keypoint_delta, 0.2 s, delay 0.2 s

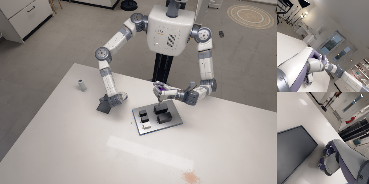R -110 1028 608, 11 99 2, 10 -3 99, 8, tips 18 30 106, 18 63 107, 7 43 74, -10 40 66, -21 39 60. L 99 691 529, -69 0 73, 72 13 68, 0, tips 36 -65 102, 20 -37 69, 5 -35 70, -9 -30 67, -21 -28 67. Base. Camera 1784, 2 83 56, 100 -2 0

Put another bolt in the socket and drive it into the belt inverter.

R500505499500499506499500495t500504498i499497498m500500497r500500497l500500497 L500499499499502501499502501t498497498i501493487m499492487r499487483l498487481 B500500500
